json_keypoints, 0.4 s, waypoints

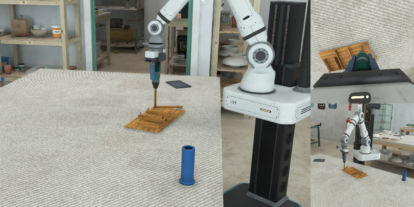R 309 -383 921, 1 0 -100, -98 -22 -1, 35. Base. Camera 1557 851 1335, -68 -67 -30, -71 71 1
{"arm": {"points": [307.8, -382.7, 1041.2, 335.5, -377.0, 921.4, 281.7, -389.2, 921.1]}, "base": [0.0, 0.0, 0.000]}

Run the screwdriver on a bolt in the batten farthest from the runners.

{"arm": {"points": [307.7, -381.9, 1037.1, 330.6, -377.3, 917.2, 286.2, -387.0, 917.0]}}
